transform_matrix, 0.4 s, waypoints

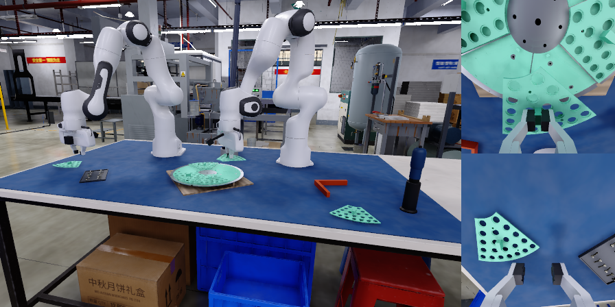R 388 -640 75, 0 0 -100, 20 98 0, 34. L 325 78 94, 0 1 -100, -81 -59 -1, 7. Camera 1406 326 380, -95 -21 -24, -22 97 1
right matrix: -0.979 0.205 -0.001 0.388 0.205 0.979 0.003 -0.640 0.001 0.002 -1.000 0.075; gripper: 0.034
left matrix: 0.593 -0.805 0.003 0.325 -0.805 -0.593 0.007 0.078 -0.004 -0.007 -1.000 0.094; gripper: 0.007

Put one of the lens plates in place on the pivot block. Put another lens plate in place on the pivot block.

right matrix: -0.971 0.241 -0.002 0.380 0.241 0.971 -0.002 -0.705 0.001 -0.002 -1.000 0.076
left matrix: 0.614 -0.789 -0.004 0.312 -0.789 -0.614 -0.001 0.047 -0.001 0.004 -1.000 0.066; gripper: 0.000
